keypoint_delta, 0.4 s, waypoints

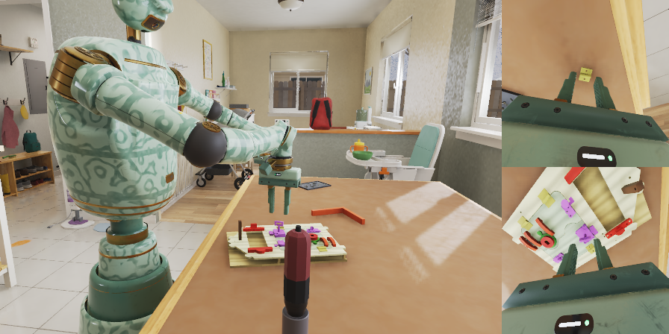R 82 308 896, 0 100 0, -95 0 33, 32. L 70 383 1569, 0 100 0, -68 0 73, 34. Base. Camera 410, 0 20 98, 100 0 0

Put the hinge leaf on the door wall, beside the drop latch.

L500518500 B500500500
